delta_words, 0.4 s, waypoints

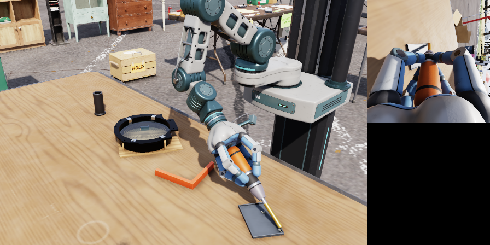R 166 508 704, 44 54 -72, -63 -38 -68, 27, tips 0 -23 156, 25 0 156, 0 23 157, -23 0 157. Base. Camera 1354, 0 45 89, 100 0 0

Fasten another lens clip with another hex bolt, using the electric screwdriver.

R down 3 near 1 tipnear 3 ccw 4 tipleft 6 close 15t499526486i459497471m495458469r543497467
